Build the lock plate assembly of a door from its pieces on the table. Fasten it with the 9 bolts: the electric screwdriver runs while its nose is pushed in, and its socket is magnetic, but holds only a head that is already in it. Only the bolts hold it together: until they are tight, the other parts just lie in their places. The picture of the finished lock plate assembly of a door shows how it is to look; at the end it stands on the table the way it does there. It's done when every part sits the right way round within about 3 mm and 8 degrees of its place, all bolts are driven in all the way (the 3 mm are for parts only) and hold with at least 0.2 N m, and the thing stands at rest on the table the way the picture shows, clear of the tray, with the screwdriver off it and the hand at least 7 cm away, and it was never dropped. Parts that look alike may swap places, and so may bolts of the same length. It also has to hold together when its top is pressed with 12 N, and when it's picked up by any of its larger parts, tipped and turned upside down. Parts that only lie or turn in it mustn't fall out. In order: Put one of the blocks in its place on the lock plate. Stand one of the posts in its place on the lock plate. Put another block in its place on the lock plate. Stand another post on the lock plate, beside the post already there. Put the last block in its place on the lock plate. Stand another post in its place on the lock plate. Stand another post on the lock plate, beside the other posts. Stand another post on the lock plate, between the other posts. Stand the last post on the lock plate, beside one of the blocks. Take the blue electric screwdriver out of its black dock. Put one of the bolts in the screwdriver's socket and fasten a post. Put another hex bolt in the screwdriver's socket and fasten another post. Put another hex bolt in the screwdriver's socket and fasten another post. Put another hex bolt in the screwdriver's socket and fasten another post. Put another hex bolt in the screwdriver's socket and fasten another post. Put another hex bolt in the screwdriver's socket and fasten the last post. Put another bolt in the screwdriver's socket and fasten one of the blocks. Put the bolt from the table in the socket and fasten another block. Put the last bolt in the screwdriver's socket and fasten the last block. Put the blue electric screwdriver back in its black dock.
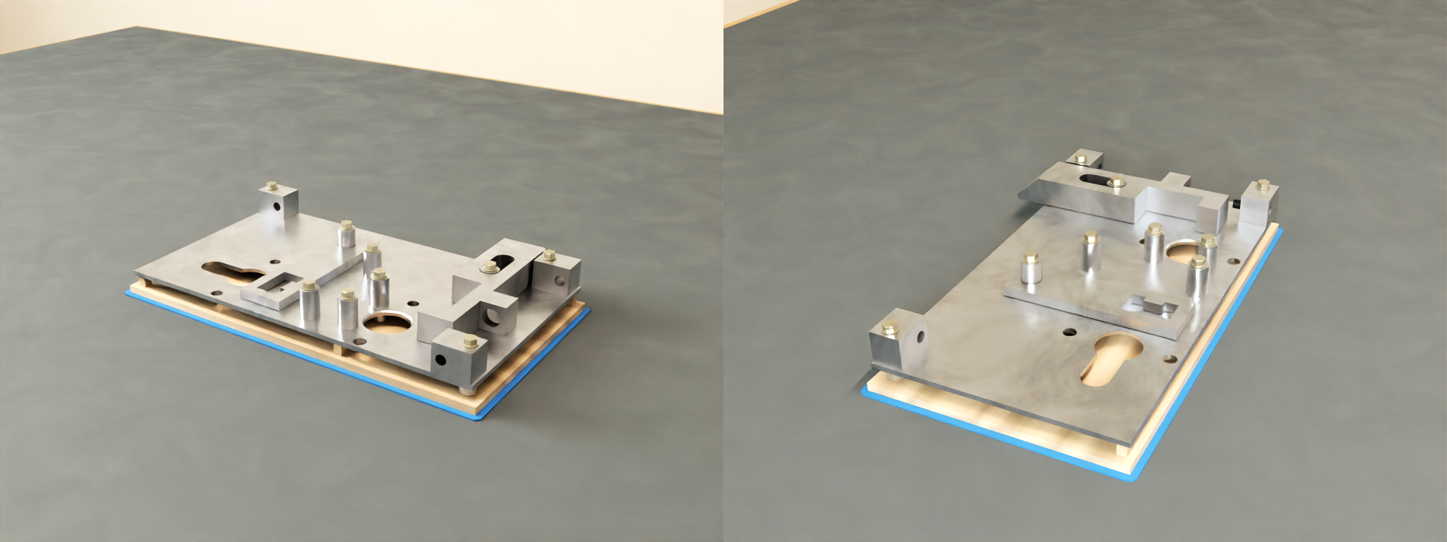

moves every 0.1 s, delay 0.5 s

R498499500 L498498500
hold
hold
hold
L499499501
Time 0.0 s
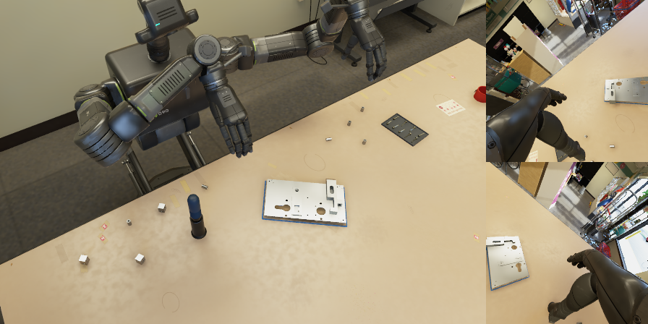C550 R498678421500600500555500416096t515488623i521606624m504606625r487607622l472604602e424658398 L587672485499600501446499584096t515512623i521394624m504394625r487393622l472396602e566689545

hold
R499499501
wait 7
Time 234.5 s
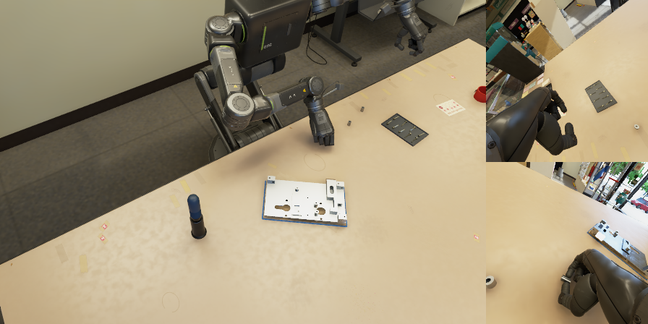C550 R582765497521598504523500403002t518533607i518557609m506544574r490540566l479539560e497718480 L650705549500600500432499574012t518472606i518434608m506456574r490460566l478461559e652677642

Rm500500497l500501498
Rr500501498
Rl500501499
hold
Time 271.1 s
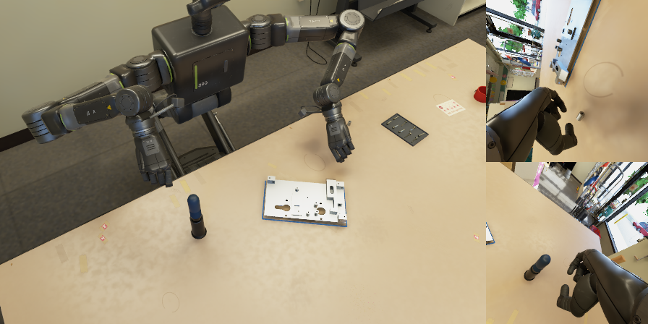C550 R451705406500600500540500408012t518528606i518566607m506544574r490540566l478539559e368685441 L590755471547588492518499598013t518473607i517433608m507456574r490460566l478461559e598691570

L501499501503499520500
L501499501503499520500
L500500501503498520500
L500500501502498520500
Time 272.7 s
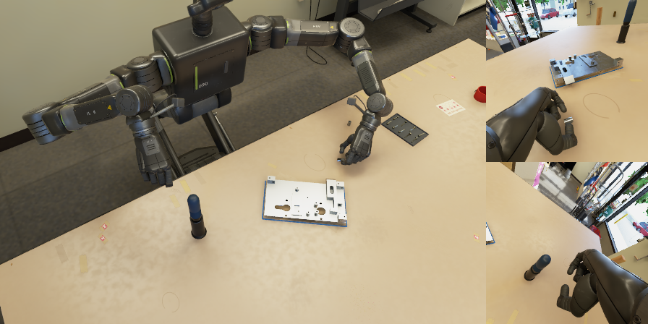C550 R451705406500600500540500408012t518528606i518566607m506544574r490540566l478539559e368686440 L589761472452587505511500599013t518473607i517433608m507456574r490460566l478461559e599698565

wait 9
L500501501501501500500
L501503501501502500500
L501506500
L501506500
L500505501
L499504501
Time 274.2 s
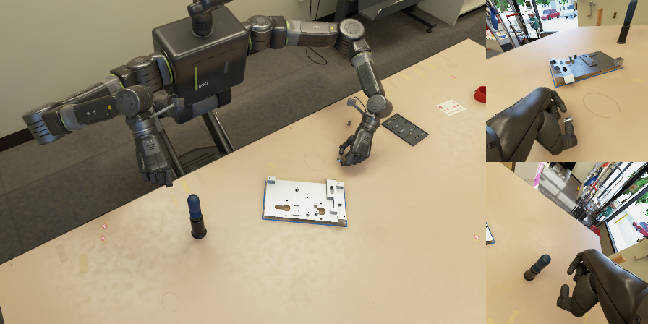C550 R451705406500600500540500408012t518528606i518566607m506544574r490540566l478539559e368686440 L589761472452587505510500599013t518473607i517433608m507456574r490460566l478461559e599698565

L499503501
hold
L499501501t500495500i501505500
hold
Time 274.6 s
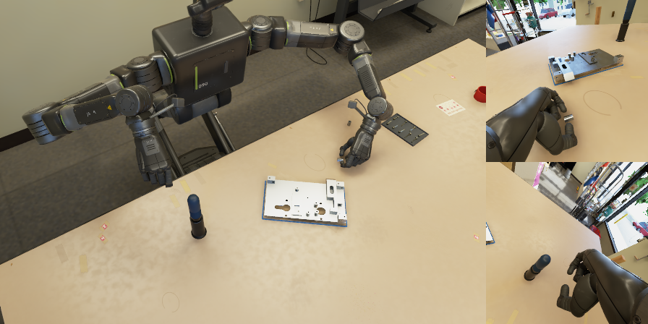C550 R451705406500600500540500408012t518528606i518566607m506544574r490540566l478539559e368686440 L590764472452587506512499599013t518473607i517433608m507456574r490460566l478461559e598699564

hold
Li500505500
Lt499498500i500505500
Lt499498500
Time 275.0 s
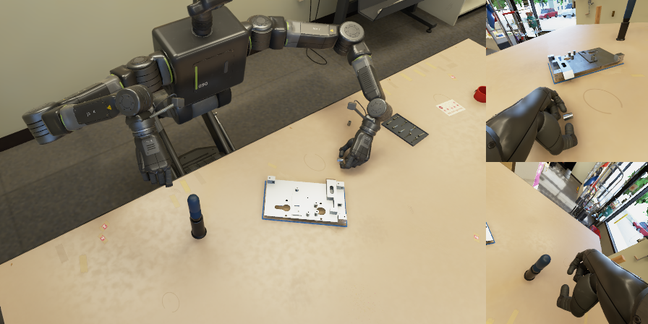C550 R451705406500600500540500408012t518528606i518566607m506544574r490540566l478539559e368686440 L589765472452587506512500599013t518473606i517434608m507456574r490460566l478461559e598700564

Lt499497500i500505500
Lt499496500e494528506
Lt500500499i500501499
L502502502500500500500t500499498i500501498m500500497r500499498l501500498
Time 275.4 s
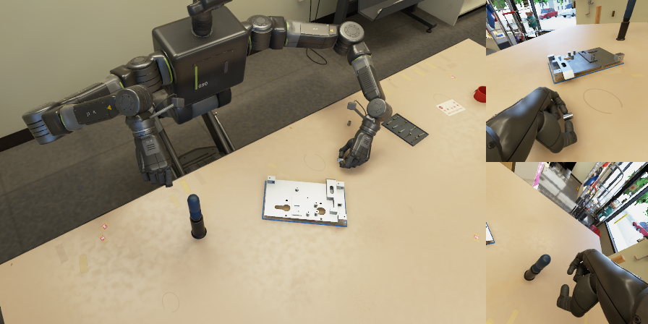C550 R451705406500600500540500408012t518528606i518566607m506544574r490540566l478539559e368686440 L589765472452587506512499599005t518468606i518440608m507456574r490460566l478461559e598700563

Lr500500497
Lt500499500i500502500m500500497r500500497l501500497
L500500501m500500497r500500497
Ll500499498
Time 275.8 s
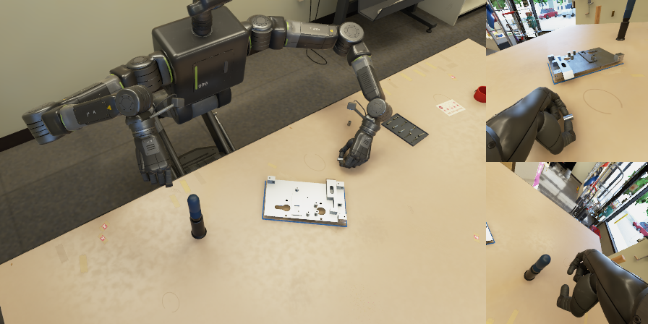C550 R451705406500600500540500408012t518528606i518566607m506544574r490540566l478539559e368685441 L589764472452587507513500599002t517467607i518443608m507456574r490460566l478461559e598702564

Lm500500498r500499498
hold
hold
hold
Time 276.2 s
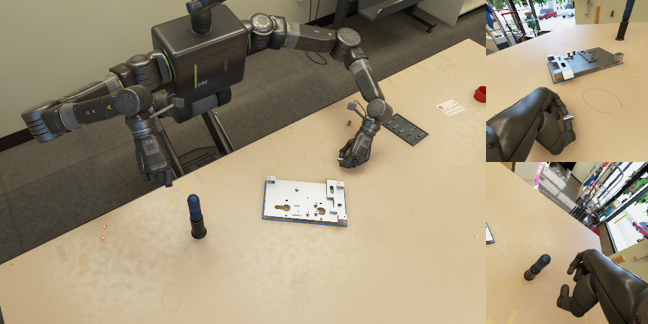C550 R451705406500600500540500408012t518528606i518566607m506544574r490540566l478539559e368685441 L589765472452587507513500599001t518466606i519443607m507456571r490460563l479461557e597707565

hold
L500500501
L500495501
L500489501
L500479500500500498500t500498499i501503499
L499472499499501495500
L496471496498502491500
L493474493498503487500
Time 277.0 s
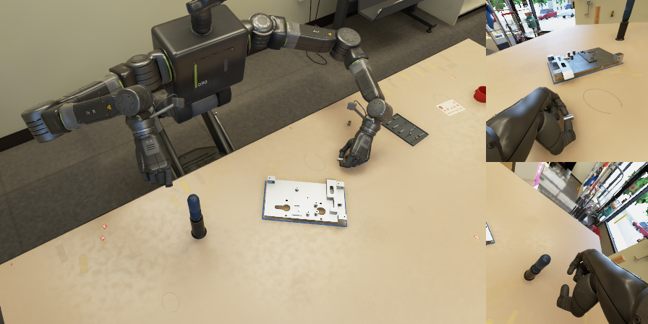C550 R451705406500600500540500408012t518528606i518566607m506544574r490540566l478539559e368685441 L589765472452587507513500599001t518466606i518443608m507456569r490459561l479460555e597707565

L489480490498504484500
L487484487497505483500
L485488485497505483500
L485490484496504482500e502489488
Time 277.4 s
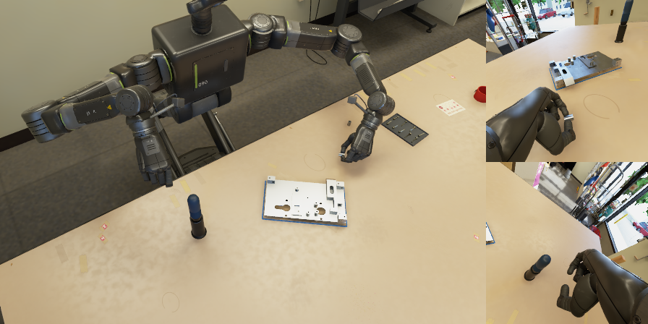C550 R451705406500600500540500408012t518528606i518566607m506544574r490540566l478539559e368685441 L589755471458591506514500599001t518466606i519444608m507456569r490459561l479460555e598703567

L484491483496504482500
L484493482496504482500
L483493481495505483500
L482495482495505483500
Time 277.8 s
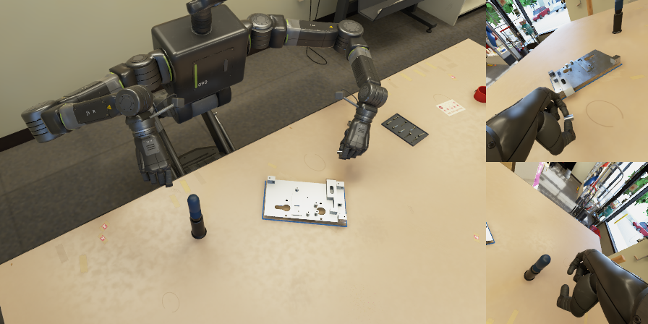C550 R451705406500600500540500408012t518528606i518566607m506544574r490540566l478539559e368685441 L585749466481598505520499598001t518466606i519444608m507456569r490459561l479460555e598698564

L481496481494504483500
L481497480494504482500
L481498480494505482500
L482499479494505483500e494499473
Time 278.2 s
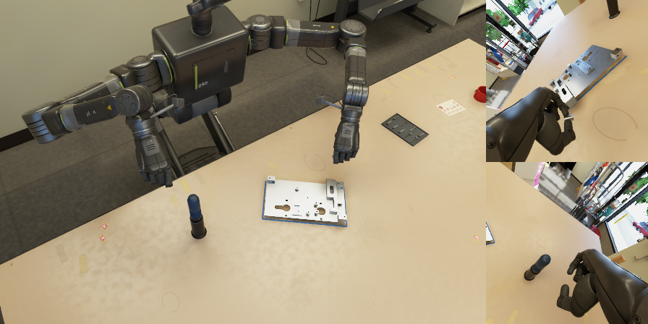C550 R451705406500600500540500408012t518528606i518566607m506544574r490540566l478539559e368685441 L579746457507600499526499596001t518466606i519444608m507456569r490459561l479460555e598695557

L481501479494504483500t500498500
L480501480493504483500
L480504480493504483500
L482504479493504483500
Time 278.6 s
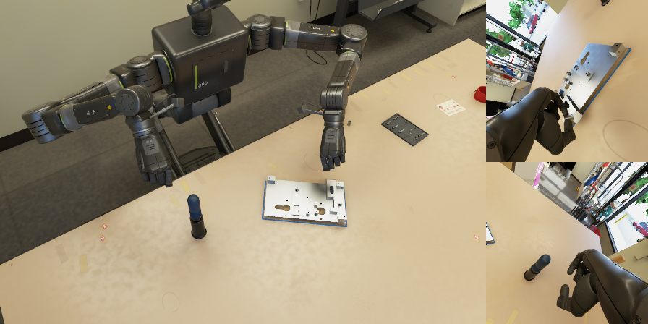C550 R451705406500600500540500408012t518528606i518566607m506544574r490540566l478539559e368685441 L573745450529595491531499595001t518466606i519444608m507456569r490459561l479460555e598694550

L482506479492505484500
L482508480492505484500e487511472
L485514485493504487500
L489518490495503490500
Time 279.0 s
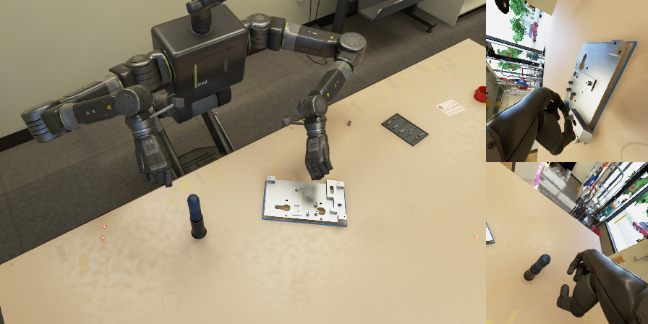C550 R451705406500600500540500408012t518528606i518566607m506544574r490540566l478539559e368685441 L565746439553582479538499593001t518466607i519444608m507456569r490459561l479460555e594696535

L495519495497502494500
L499517499
L500511501t501498499
hold
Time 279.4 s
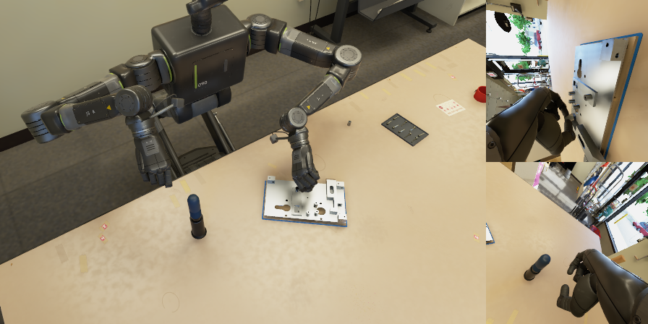C550 R451705406500600500540500408012t518528606i518566607m506544574r490540566l478539559e368685441 L558749430568566467544500590001t518466607i519444608m507456569r490459561l479460555e589701524

hold
Li500502499
hold
hold
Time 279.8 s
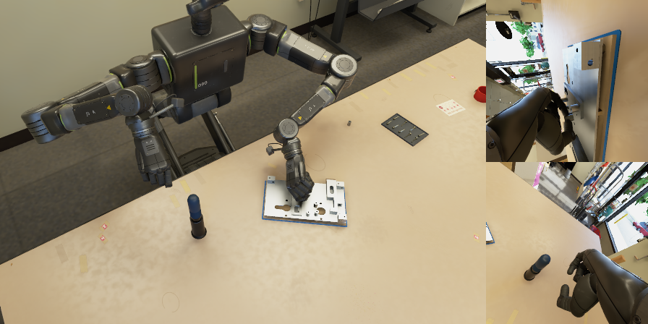C550 R451705406500600500540500408012t518528606i518566607m506544574r490540566l478539559e368685441 L557756428570562465545500589001t518466607i519444608m507456569r490459561l479460555e587707522

hold
hold
hold
hold
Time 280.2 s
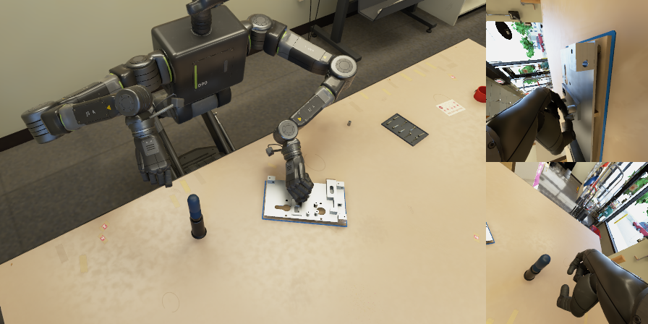C550 R451705406500600500540500408012t518528606i518566607m506544574r490540566l478539559e368685441 L557757428570562465545500589001t519466607i519444608m507456569r490459561l479460555e587707522

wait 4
Lt500497499i500503499
hold
hold
hold
L501501501
L501503500t500498499i500502499
Lt500499500i500501500
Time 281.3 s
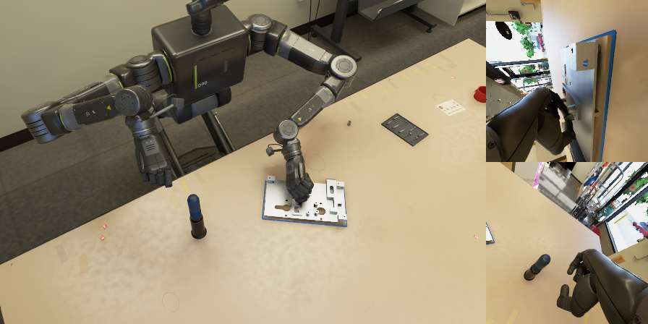C550 R451705406500600500540500408012t518528606i518566607m506544574r490540566l478539559e368685441 L557756428570562465545500589001t519466607i519444608m507456569r490459561l479460555e587707523

Lt500501500i500499500
Lt500502500i500498500
Lt500503500i500498499
Lt500503501i499497500
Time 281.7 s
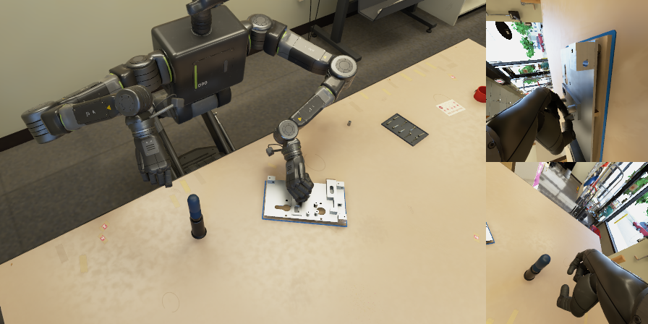C550 R451705406500600500540500408012t518528606i518566607m506544574r490540566l478539559e368685441 L557757428570562465545500589001t518466607i519444608m507456569r490459561l479460555e587707523

L500499501t500506500i499492500m500500501r500500501l500500501
Lt499503499m500500502r500500502l500500502
Lt499501499m500500504r500501503l500501503
Lm499500504r500501503
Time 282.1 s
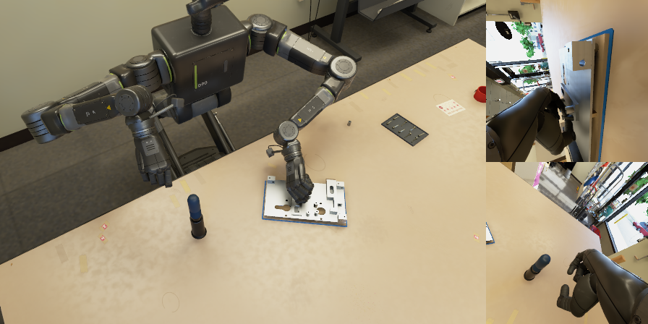C550 R451705406500600500540500408012t518528606i518566607m506544574r490540566l478539559e368685441 L557757428570562465545500589003t518468607i518443608m507456569r490459561l479460555e587707522

Lr500500502
Lm500500502r500500502l500500501
Lm500500501l500500501
hold
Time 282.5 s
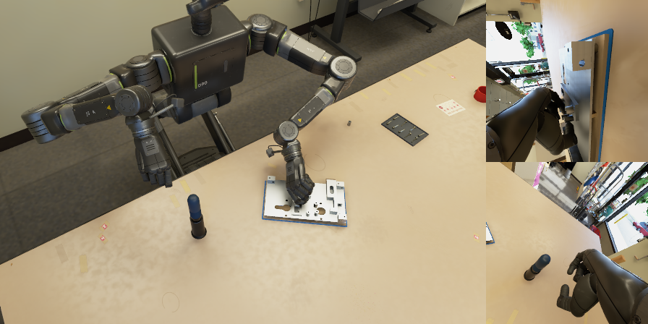C550 R451705406500600500540500408012t518528606i518566607m506544574r490540566l478539559e368685441 L557758428570562465545500589012t518473607i518435608m507456570r490459562l479460557e587708522

hold
hold
hold
hold
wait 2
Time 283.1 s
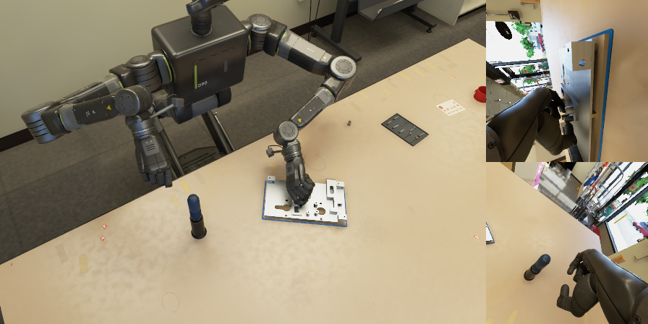C550 R451705406500600500540500408012t518528606i518566607m506544574r490540566l478539559e368685441 L557758428570562465545500589011t517472606i518434608m506456574r490460566l478461559e587708522

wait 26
L500497501
L500490501
L501482502500500501500
L504476507502500504500e507481507
L508475515504500508500
L515478526506500512500
L521484536508500515500
L526488543508500516500
L528492547508499516500
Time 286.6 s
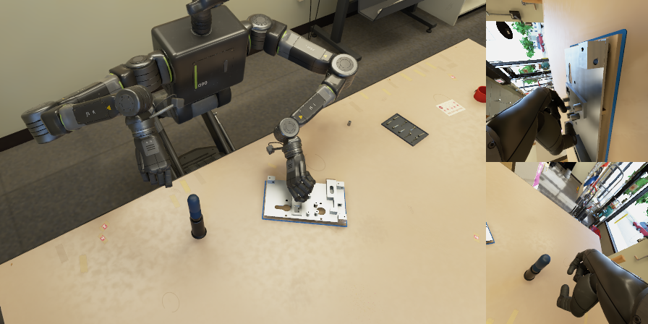C550 R451705406500600500540500408012t518528606i518566607m506544574r490540566l478539559e368685441 L557753428570563465545500589011t517472606i518434608m506456574r490460566l479461559e587706523

L528495547507499515500e511485557
L527497546507500514500
L527498547507500513500
L526500547507500513500
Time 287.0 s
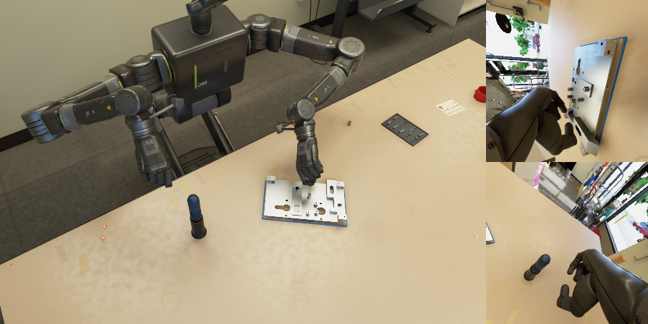C550 R451705406500600500540500408012t518528606i518566607m506544574r490540566l478539559e368685441 L565745443555579472545500589011t517472606i518434608m506456574r490460566l479461559e595696540

L527501547507500513500
L527502546507500513500
L527502546507500512500
L526502546507500512500
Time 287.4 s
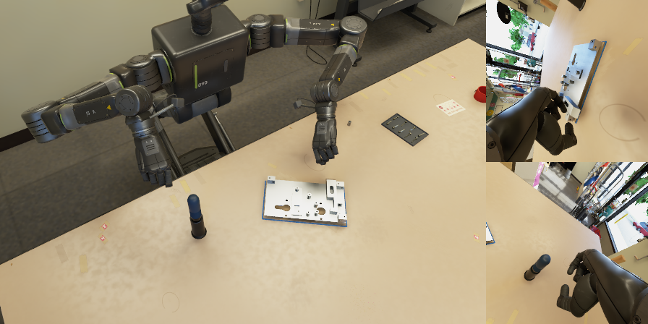C550 R451705406500600500540500408012t518528606i518566607m506544574r490540566l478539559e368685441 L576744462538591481545500589011t517472606i518434608m506456574r490460566l479461559e599691564

L526502546506500512500
L526503545506500512500
L526505545507500511500
L524508543507500511500
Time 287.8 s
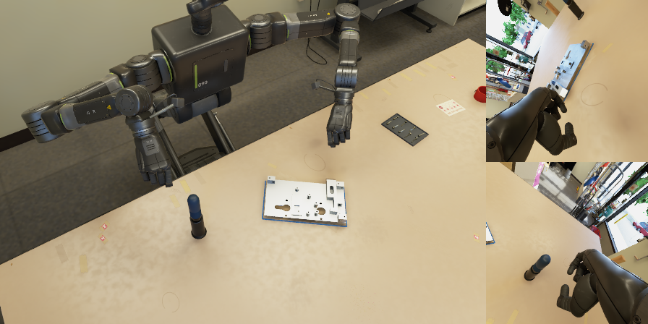C550 R451705406500600500540500408012t518528606i518566607m506544574r490540566l478539559e368685441 L586745482521597490545500589011t517472606i518434608m506456574r490460566l479461559e596691584

L522511539506500511500
L519514533505500509500
L514518524504500507500
L509521515503500505500
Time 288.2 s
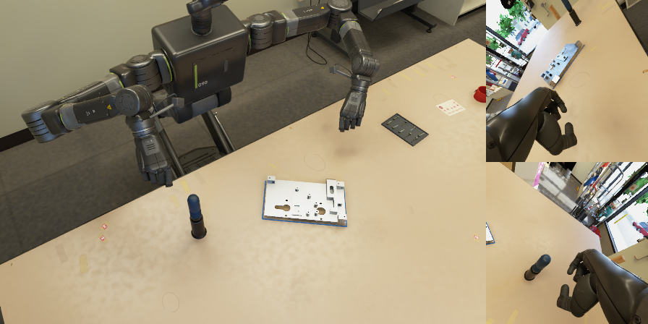C550 R451705406500600500540500408012t518528606i518566607m506544574r490540566l478539559e368685441 L597747501504600498545500589011t517472606i518434608m506456574r490460566l479461559e591692597

L505521506
L502518501
L500510500
L499502500
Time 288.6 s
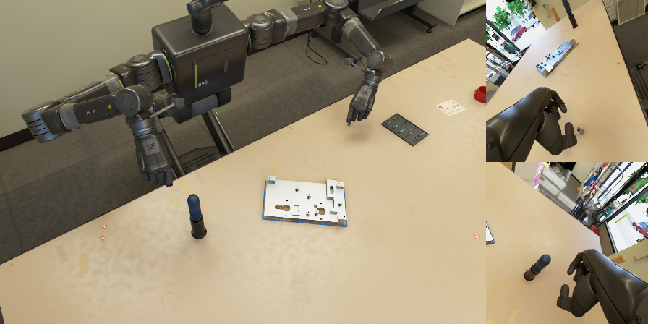C550 R451705406500600500540500408012t518528606i518566607m506544574r490540566l478539559e368685441 L604751514491600504545500589011t517472606i518434608m506456574r490460566l479461559e589692601

hold
hold
hold
hold
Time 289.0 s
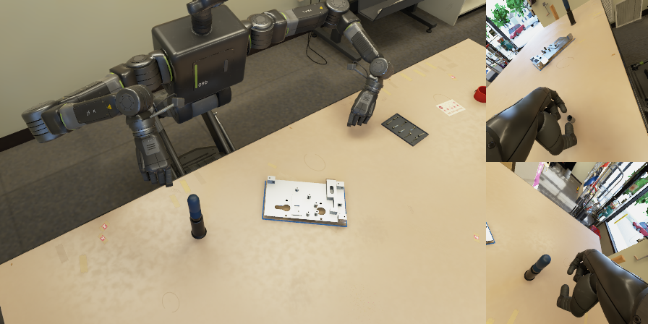C550 R451705406500600500540500408012t518528606i518566607m506544574r490540566l478539559e368685441 L606760517488599506545500589011t517472606i518434608m506456574r490460566l479461559e590693599

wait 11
L499502500
L497505500501501501500
L497507500
L498507500
L499504500
hold
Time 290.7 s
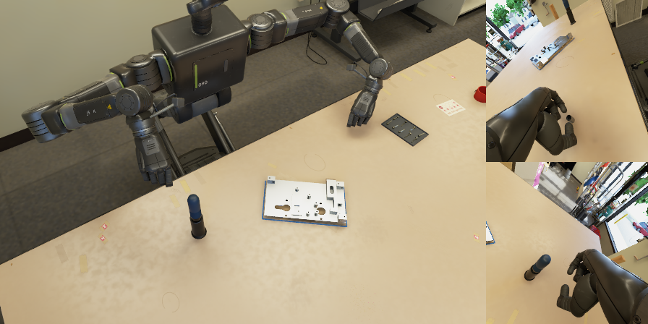C550 R451705406500600500540500408012t518528606i518566607m506544574r490540566l478539559e368685441 L606760517488599506545500589011t517472606i518434608m506456574r490460566l479461559e590693599

hold
Lt500496500i500504500
Lt500495500i500506500
Li501506500
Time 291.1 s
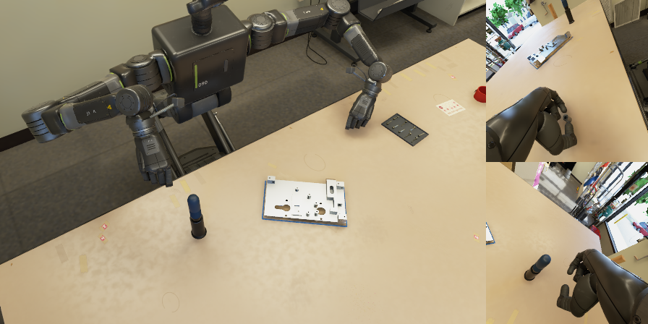C550 R451705406500600500540500408012t518528606i518566607m506544574r490540566l478539559e368685441 L605763517487599507546499589011t517472606i518434608m506456574r490460566l479461559e590694598

Li501506500
Lt500499500i501506500
Lt500498500i500506500
Lt500501500i500501499
Lt500499499i500502498m500500498r500500498l500500499
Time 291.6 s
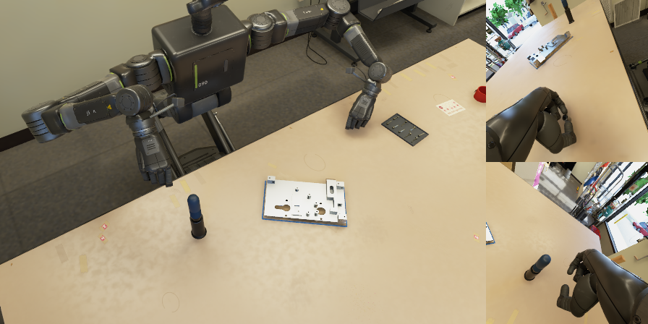C550 R451705406500600500540500408012t518528606i518566607m506544574r490540566l478539559e368685441 L605763517487599507546499589005t517468607i518439608m506456574r490460566l479461559e590694598

Lm500500497r500500497l501500498
Lt501496498i501504498m500500497l501500497
Li501503499m500500497r500500497
Lt500498499m500500497l500499498
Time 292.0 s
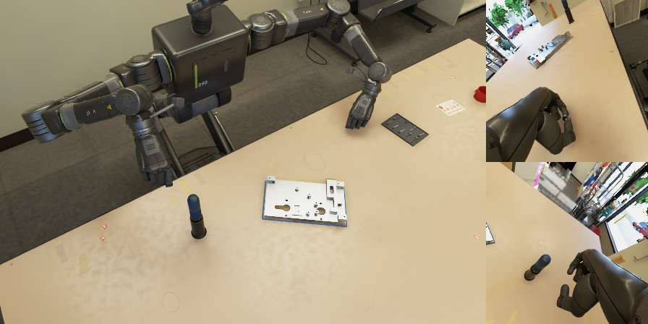C550 R451705406500600500540500408012t518528606i518566607m506544574r490540566l478539559e368685441 L605763517487599507546499589002t517467607i518443609m506456574r490460566l479461559e590694598

Lr499499498
hold
hold
Li500504498
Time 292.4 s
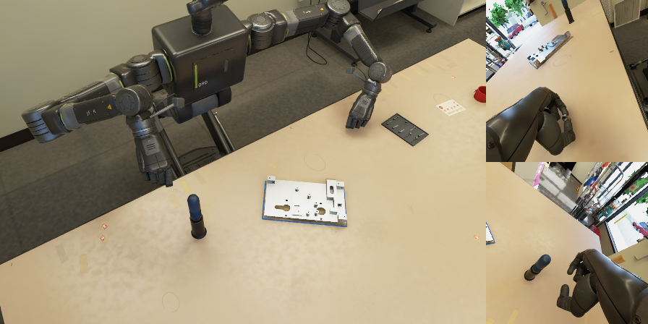C550 R451705406500600500540500408012t518528606i518566607m506544574r490540566l478539559e368685441 L605763517487599507546499589001t518467606i519444608m506456571r491460563l479461557e590694598

hold
hold
hold
hold
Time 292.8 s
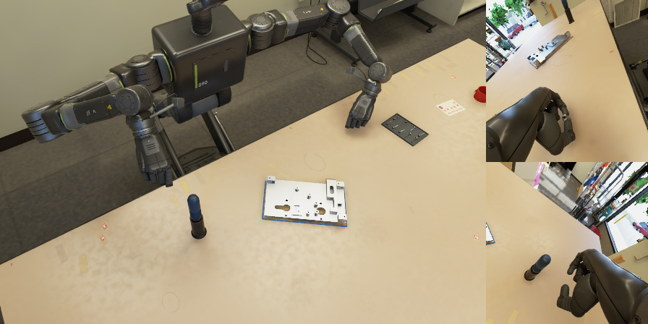C550 R451705406500600500540500408012t518528606i518566607m506544574r490540566l478539559e368685441 L605763517487599507546499589001t518466606i519443609m506456568r490459561l479460555e590694598

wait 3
L500494501
L500488501
L500484500498499496500
L499484499496498492500
L499488498494497488500
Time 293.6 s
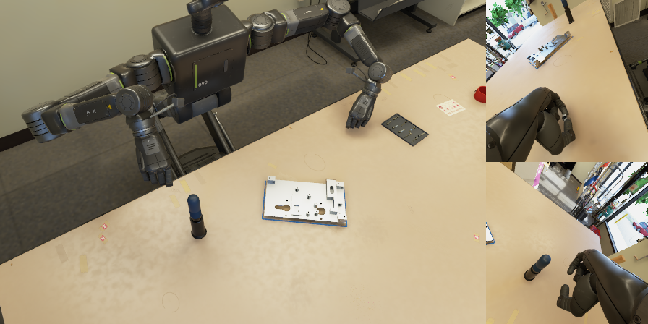C550 R451705406500600500540500408012t518528606i518566607m506544574r490540566l478539559e368685441 L605763517487599507546499589001t518466606i518443608m506456568r490459561l479460555e590694598

L500492496493496485500
L501495494493495483500
L501496493493495483500
L501497493493495483500e491501514
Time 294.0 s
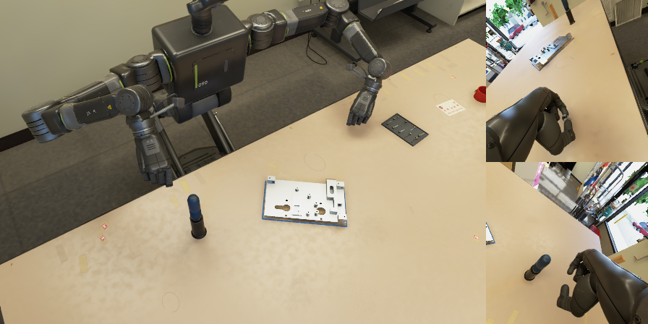C550 R451705406500600500540500408012t518528606i518566607m506544574r490540566l478539559e368685441 L605758517493600505545499589001t518466606i518443608m506456568r490459561l479460555e589693601

L502498493493495482500
L502499493493495482500
L502498493493496482500
L502499493494496482500
